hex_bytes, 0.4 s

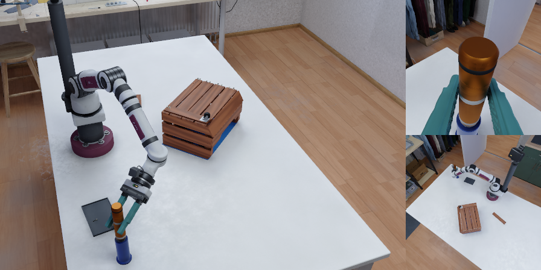R -234 980 838, -45 47 -76, -86 0 51, 34. Camera 1144, 1 61 79, 100 -2 0

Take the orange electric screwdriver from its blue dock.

8687FF7CB800800800FC4
